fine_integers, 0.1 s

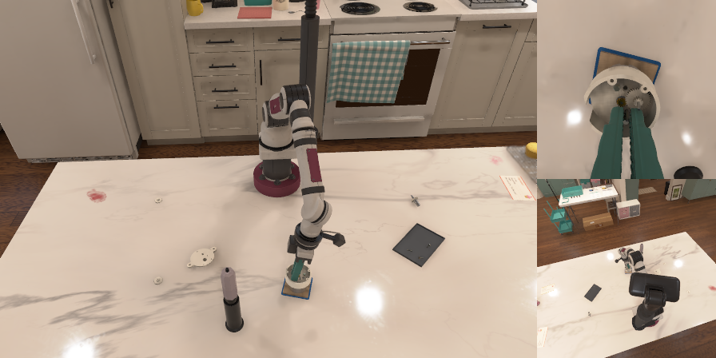R 459 27 63, -1 -18 -98, 100 -10 0, 6. Camera 1133 -48 964, -77 1 -64, 3 100 -2
45911,2710,6275,22300,20217,-2001,616

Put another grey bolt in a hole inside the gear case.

45911,2708,5975,22298,20222,-2002,15
